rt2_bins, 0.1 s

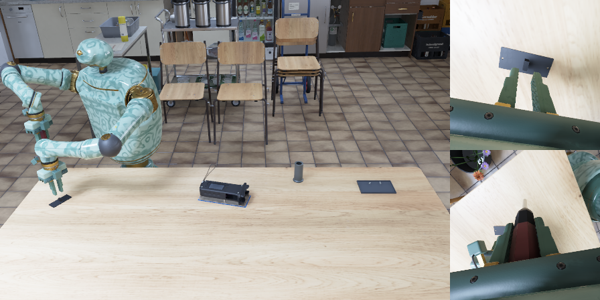R 442 -60 219, 0 0 -100, -97 -24 0, 30. L 509 79 57, 0 0 -100, -100 -1 0, 20. Base. Camera 1272 1614 1078, -69 -54 -48, -60 80 -4

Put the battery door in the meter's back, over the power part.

0 128 128 128 128 128 128 255 128 127 126 128 128 128 208 128 128 128
